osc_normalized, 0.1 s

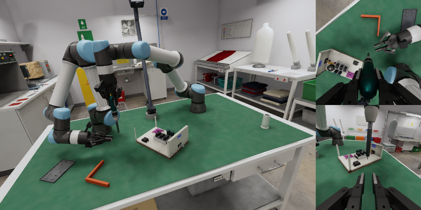R 379 -352 878, 17 96 -21, 98 -16 7, 17. L 386 -285 1095, 0 0 -100, -55 -84 0, 30. Camera 1167 -251 1360, -89 24 -38, 29 95 -8

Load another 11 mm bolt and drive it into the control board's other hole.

[0.004, -0.057, -0.004, -0.066, -0.093, 0.021, 0.61, -0.018, 0.057, 0.015, 0.000, 0.000, 0.000, 0.53]
